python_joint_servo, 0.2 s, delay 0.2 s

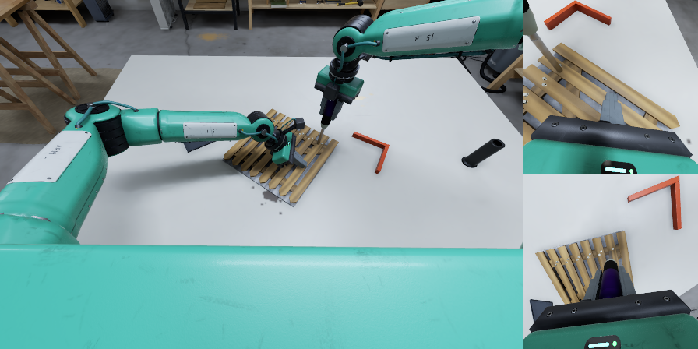R joints 113 34 -125 97 -73 68 93, 611 -199 168, 0 -1 -100, -63 -78 1, 29. L joints 72 19 -98 93 -82 38 -37, 512 -134 36, -12 -69 -71, -99 17 0, 0. Torso joints 591. Base. Camera 123 0 607, 52 0 -85, 1 -100 0
right.servo_j([1.972, 0.597, -2.178, 1.695, -1.279, 1.187, 1.621])
right.gripper.move(0.029)
left.servo_j([1.261, 0.324, -1.711, 1.619, -1.432, 0.662, -0.654])
left.gripper.move(0.000)
torso.move(0.591)
base.move(0.000, 0.000, 0.000)

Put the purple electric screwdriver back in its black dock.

right.servo_j([1.976, 0.606, -2.165, 1.698, -1.272, 1.196, 1.567])
right.gripper.move(0.000)
left.servo_j([1.261, 0.323, -1.711, 1.618, -1.433, 0.662, -0.653])
